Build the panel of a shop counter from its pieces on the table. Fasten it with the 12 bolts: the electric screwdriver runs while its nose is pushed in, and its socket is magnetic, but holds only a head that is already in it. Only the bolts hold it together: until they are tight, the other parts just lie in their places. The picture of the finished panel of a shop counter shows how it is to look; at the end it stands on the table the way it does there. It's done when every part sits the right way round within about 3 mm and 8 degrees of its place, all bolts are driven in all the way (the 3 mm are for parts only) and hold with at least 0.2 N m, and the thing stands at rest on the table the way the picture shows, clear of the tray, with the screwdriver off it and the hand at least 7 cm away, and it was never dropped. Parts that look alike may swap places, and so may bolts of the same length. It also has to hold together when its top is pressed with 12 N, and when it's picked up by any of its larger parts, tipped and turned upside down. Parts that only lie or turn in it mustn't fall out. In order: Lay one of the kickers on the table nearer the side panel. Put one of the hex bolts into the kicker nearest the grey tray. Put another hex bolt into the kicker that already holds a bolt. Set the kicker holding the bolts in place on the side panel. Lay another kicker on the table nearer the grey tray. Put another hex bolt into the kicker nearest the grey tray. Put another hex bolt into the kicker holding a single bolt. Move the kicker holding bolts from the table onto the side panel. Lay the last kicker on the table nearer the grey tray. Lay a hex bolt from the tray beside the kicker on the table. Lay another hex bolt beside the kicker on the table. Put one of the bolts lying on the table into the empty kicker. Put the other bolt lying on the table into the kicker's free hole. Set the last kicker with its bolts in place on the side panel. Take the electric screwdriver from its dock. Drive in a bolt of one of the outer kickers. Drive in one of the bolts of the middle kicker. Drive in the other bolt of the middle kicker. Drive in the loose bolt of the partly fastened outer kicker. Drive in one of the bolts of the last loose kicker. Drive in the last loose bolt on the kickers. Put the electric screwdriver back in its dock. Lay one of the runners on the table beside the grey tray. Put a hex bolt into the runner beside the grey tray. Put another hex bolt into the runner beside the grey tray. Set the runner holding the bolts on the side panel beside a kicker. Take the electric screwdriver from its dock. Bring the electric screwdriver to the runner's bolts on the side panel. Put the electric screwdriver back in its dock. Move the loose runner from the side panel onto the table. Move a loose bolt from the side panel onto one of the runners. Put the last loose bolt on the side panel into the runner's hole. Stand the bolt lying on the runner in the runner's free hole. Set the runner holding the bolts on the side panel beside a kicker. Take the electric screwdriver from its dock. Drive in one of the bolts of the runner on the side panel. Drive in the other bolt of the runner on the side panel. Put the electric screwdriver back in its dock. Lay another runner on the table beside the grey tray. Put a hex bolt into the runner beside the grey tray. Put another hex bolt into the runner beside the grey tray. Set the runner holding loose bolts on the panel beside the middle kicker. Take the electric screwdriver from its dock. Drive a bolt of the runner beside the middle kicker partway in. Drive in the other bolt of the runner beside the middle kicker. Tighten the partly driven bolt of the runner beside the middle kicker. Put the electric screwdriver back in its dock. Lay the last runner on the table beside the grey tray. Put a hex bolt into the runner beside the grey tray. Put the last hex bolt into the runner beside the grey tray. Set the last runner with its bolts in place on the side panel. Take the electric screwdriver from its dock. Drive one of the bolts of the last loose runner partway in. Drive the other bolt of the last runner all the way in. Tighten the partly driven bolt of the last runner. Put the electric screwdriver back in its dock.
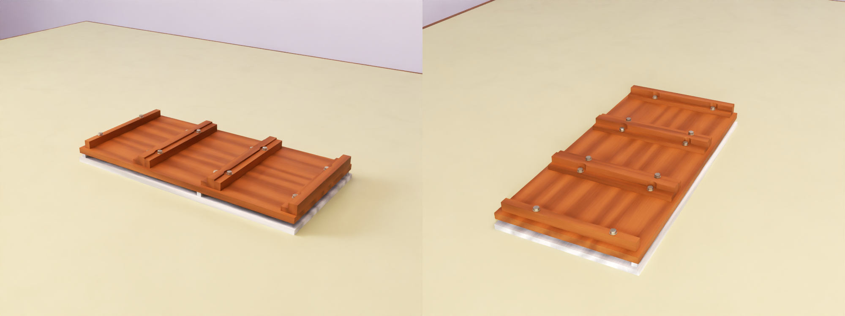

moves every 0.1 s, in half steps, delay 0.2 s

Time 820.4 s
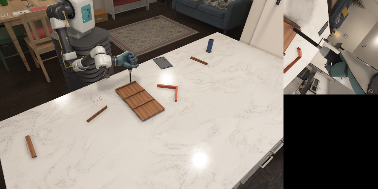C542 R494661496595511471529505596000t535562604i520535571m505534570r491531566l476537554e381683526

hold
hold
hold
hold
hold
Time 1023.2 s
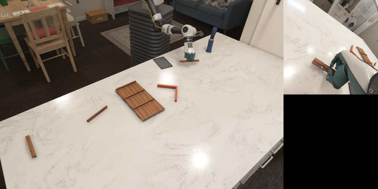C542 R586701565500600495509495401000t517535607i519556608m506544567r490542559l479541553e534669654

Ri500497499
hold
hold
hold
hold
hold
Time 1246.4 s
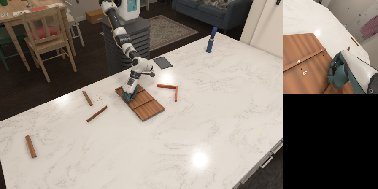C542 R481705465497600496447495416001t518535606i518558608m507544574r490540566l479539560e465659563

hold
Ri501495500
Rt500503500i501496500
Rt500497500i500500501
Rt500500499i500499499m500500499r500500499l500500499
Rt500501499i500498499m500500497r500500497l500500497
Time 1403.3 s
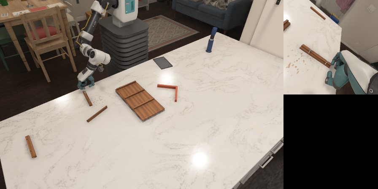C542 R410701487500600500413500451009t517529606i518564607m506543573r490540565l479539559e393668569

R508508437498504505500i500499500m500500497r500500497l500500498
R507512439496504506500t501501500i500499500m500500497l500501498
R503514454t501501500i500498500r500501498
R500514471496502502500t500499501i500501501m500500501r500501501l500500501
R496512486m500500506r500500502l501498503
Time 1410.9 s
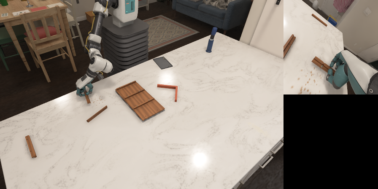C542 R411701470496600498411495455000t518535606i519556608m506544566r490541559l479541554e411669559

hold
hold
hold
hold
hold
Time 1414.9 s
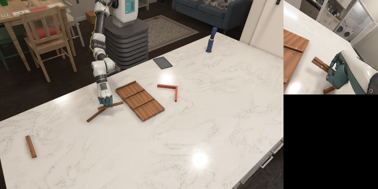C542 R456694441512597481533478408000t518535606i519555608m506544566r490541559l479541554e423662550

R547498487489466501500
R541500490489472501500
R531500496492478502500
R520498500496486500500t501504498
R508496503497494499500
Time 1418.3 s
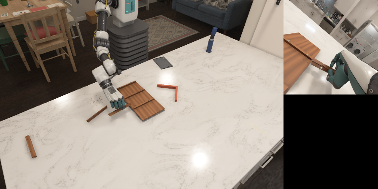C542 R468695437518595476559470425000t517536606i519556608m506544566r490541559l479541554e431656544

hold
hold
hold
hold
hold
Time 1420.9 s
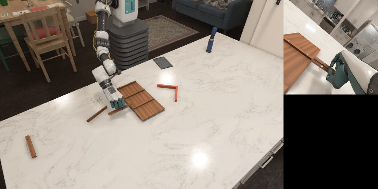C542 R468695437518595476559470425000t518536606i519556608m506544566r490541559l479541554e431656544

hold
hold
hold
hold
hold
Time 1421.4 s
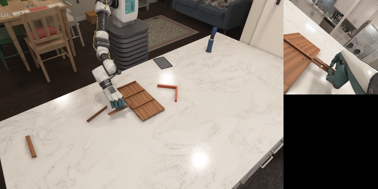C542 R468695437518595476559470425000t518536606i519556608m506544566r490541559l479541554e431656544

hold
hold
Ri501497498
hold
hold
Ri500497499
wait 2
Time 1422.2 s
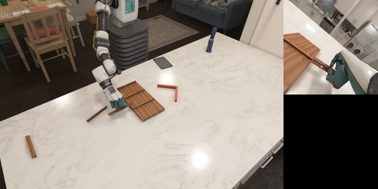C542 R468695437518595476559470425000t518535606i519556607m506544566r490541559l479541554e431656544

hold
hold
hold
hold
hold
hold
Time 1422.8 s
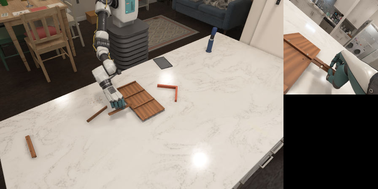C542 R468695437518595476559470425000t518535606i519556608m506544566r490541559l479541554e431656544

hold
hold
hold
hold
hold
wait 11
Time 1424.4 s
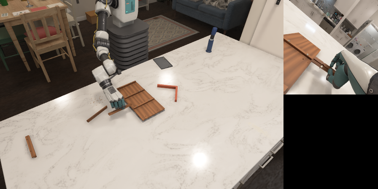C542 R468695437518595476559470425000t518535606i519556608m506544566r490541559l479541554e431656544

hold
hold
Rt499503498
hold
hold
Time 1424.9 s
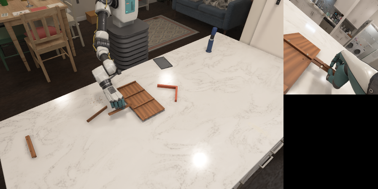C542 R468695437518595476559470425000t518535606i519556608m506544566r490541559l479541554e431656544

hold
hold
hold
hold
hold
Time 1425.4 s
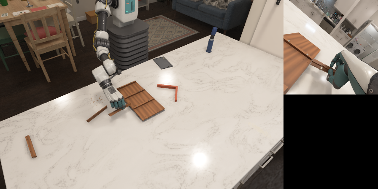C542 R468695437518595476559470425000t517535606i519556608m506544566r490541559l479541554e431656544

hold
Rt501503498
hold
hold
Rt501503499
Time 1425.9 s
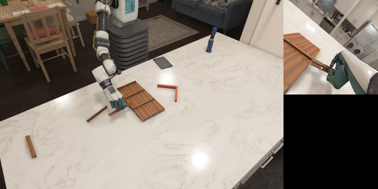C542 R468695437518595476559470425000t517535606i519556608m506544566r490541559l479541554e431656544

hold
hold
hold
hold
R503496507
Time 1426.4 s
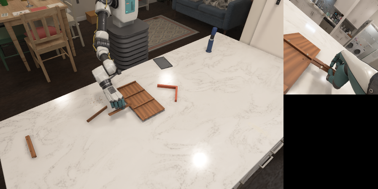C542 R468695437518595476559470425000t517535606i519556608m506544566r490541559l479541554e431656544

R510496513501500502500
R525496521
R544496533504500503500
R556498540505502502500
R562498544506502504500
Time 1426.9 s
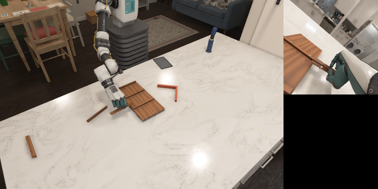C542 R473696440517596477559472424000t517535606i519556608m506544566r490541559l479541554e432659546

R564498543506502504500
R567500544506502504500
R569500543505504502500
R570498540505504502500
R562500539505502502500
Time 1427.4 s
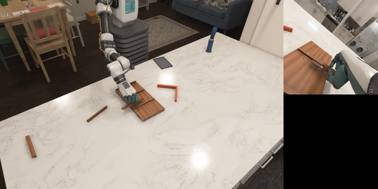C542 R490697451514597482557477421000t518535606i519556608m506544566r490541559l479541554e441665552

R551500534504500503500
R532504525504500503500
R516506515
R506508508
R500508504
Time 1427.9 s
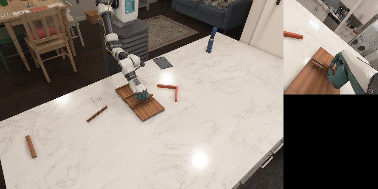C542 R499698457512598485557481420000t518535606i519556608m506544566r490541559l479541554e449667556

R499506503
R499504503501500502500
R501502502506500504500
R502500499511500508500
R503500496514500511500
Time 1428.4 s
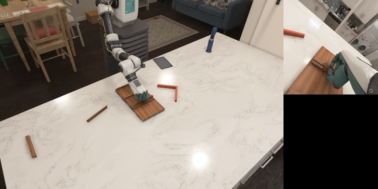C542 R499701458511599487558483420000t518535606i519556608m506544566r490541559l479541554e450667556

R505500497516500510500
R506498499513500509500
R504496500511500508500
R503498501507500506500
R501498502
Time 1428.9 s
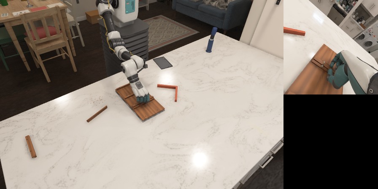C542 R500702457503600498558497419000t518535606i519556608m506544566r490541559l479541554e455659551

R501500502503500501500i501497498
R500498500
R498498501
hold
hold
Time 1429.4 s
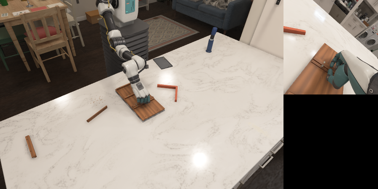C542 R500702457502600501558500419000t518535606i519555608m506544566r490541559l479541554e456657550

hold
Rt500504498
hold
hold
hold
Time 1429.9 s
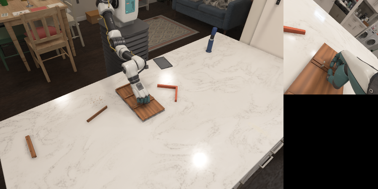C542 R500702457502600501558500419000t518535606i519555608m506544566r490541559l479541554e456657550

hold
hold
Ri500497499
hold
hold
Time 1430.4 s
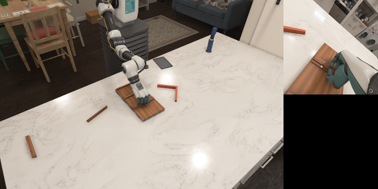C542 R500702457502600501558500419000t518535606i519555608m506544566r490541559l479541554e456657550

hold
hold
hold
hold
hold
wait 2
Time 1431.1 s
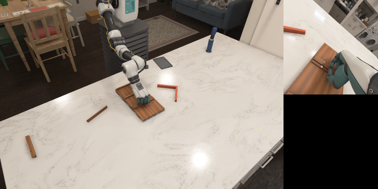C542 R500702457502600501558500419000t518535606i519555608m506544566r490541559l479541554e456657550

hold
hold
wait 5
Rt500502499i500499499
Rt500499500i500501500
Rt500498500i500502500
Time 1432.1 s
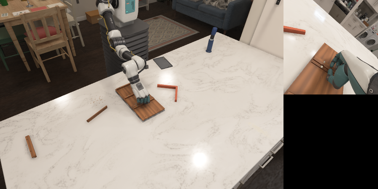C542 R500702457502600501558500419000t518535606i519555608m506544566r490541559l479541554e456657550

Rt500499500i500501500
Rt500496500i499506500m500500501r500500501l500500501
R500494504t500499500i499503500m500500504r500499504l500499503
R500490504t500498500i499505500m500500506r500499505l500499504
R499486503m500500506r500499504l500499504
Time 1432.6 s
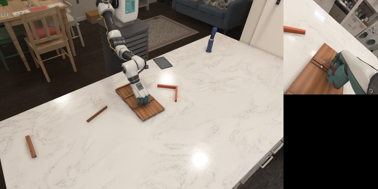C542 R500702457502600501558500419005t518532606i518560608m506544568r490541561l479541555e456657550

R496482502m500500502r500500503
R491476500t500499500i500501500m500500502
R475474498499502503500t500496500i500504500
R458474495
R441482492499504503500
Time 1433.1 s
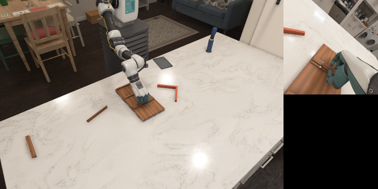C542 R498699456502600501558500419007t518531606i518563608m506543573r490540566l479540559e455657550

R431486490
R437492492499502503500
R454492495
R475494498
hold
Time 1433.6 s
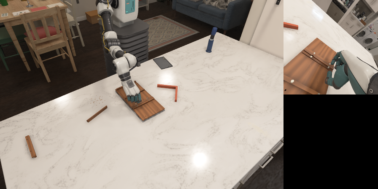C542 R484696454500600500556500417012t518528606i518567608m506543574r490540566l479540559e445659548

hold
hold
hold
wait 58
R503494507496498502500
R506492513492494502500
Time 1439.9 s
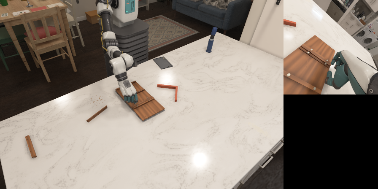C542 R482696453499600500557500417012t518528606i518567608m506543574r490540566l479540559e444659548

R509488524485488505500
R511484533478484506500
R516480539473480508500
R518476538468476508500
R519474540467474509500
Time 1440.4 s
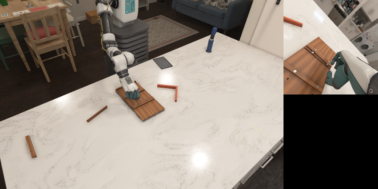C542 R484694458496599486565492424012t518528606i518567608m506543574r490540566l479540559e442667554

R518476543469476510500
R518478543469476510500
R519478542468476508500
R519480542468474508500
R519480540468474508500
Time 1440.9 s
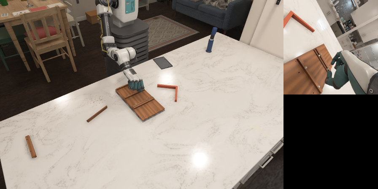C542 R489688467495591458580479444012t518528606i518567608m506543574r490540566l479540559e438676565

R518480538467476511500
R517480541467476509500
R517478541468476508500
R517478541468474508500
R519478540469474510500
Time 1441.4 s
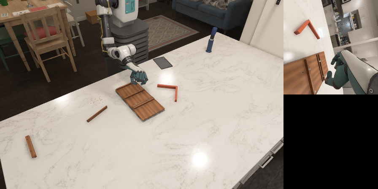C542 R493683475500575434591473469012t518528606i518567608m506543574r490540566l479540559e436683576

R517480541469476510500
R517480541468476508500
R517480541467474509500
R515478537467474509500
R514478535468476508500
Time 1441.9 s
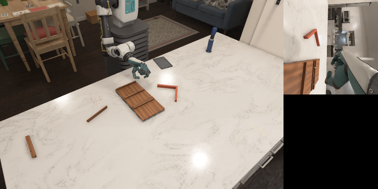C542 R498678484511555417597476496012t518528606i518567608m506543574r490540566l479540559e433686586

R517480536468476508500
R520480537469476510500
R520480537469474510500
R517478536467474509500
R514478535467474509500
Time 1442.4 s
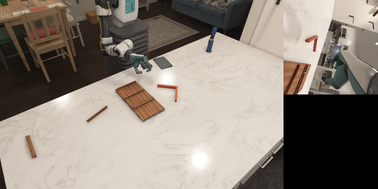C542 R503672493527531409596488525012t518528606i518567608m506543574r490540566l479540559e429688592

R513478533468476508500
R514480531473478508500
R512484525477482506500
R508488518483486506500
R506492513490490502500
